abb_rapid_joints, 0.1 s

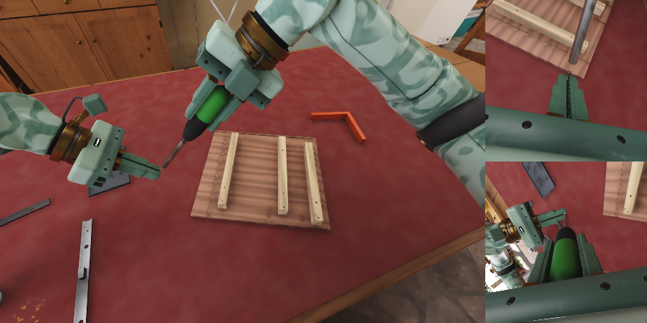R joints 93 25 -55 107 -116 99 54, 491 16 998, 0 64 -77, -8 -77 -64, 30. L joints 85 59 -72 114 -88 69 -63, 491 134 872, 0 -72 -69, -100 -1 1, 2. Torso joints 181. Base. Head -8 50. Camera 217 -10 1208, 64 -9 -77, -13 -99 0
T_ROB_R: MoveAbsJ [93.5,24.9,-54.8,107.1,-115.7,99.1,53.7], vmax, fine, tool0;
T_ROB_R: g_MoveTo 30.3;
T_ROB_L: MoveAbsJ [85.1,59.4,-71.6,114.3,-87.8,68.8,-63.4], vmax, fine, tool0;
T_ROB_L: g_MoveTo 2.4;
Set_torso [181.4];
Set_base [0.0,0.0,0.0];
Set_head [-7.6,50.1];

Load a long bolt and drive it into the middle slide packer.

T_ROB_R: MoveAbsJ [93.5,25.0,-54.7,107.1,-115.6,99.1,53.7], vmax, fine, tool0;
T_ROB_R: g_MoveTo 20.3;
T_ROB_L: MoveAbsJ [85.6,58.7,-71.5,114.5,-88.2,68.8,-62.2], vmax, fine, tool0;
T_ROB_L: g_MoveTo 5.4;
Set_head [-7.5,50.1];
